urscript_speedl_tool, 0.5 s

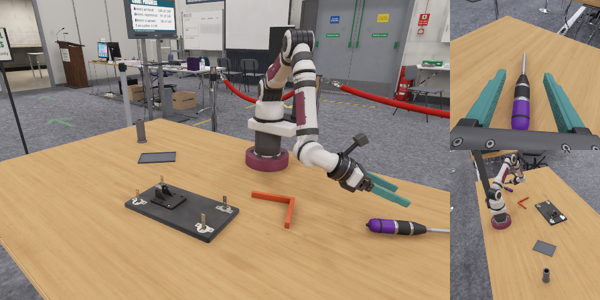R 420 359 593, 90 41 -13, -14 0 -99, 58. Camera 1232, 0 38 93, 100 0 0

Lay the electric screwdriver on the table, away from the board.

halt
